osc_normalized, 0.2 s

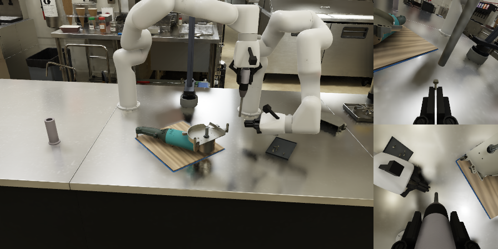R 330 239 280, 18 3 -98, 13 -99 -1, 38. L 340 287 74, -32 -92 -20, -91 24 35, 2. Camera 1468 48 674, -88 -3 -48, -5 100 3

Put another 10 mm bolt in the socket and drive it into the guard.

[0.000, 0.000, 0.000, 0.000, 0.000, 0.000, 1.00, -0.029, -0.092, 0.002, -0.004, -0.004, -0.004, 1.00]
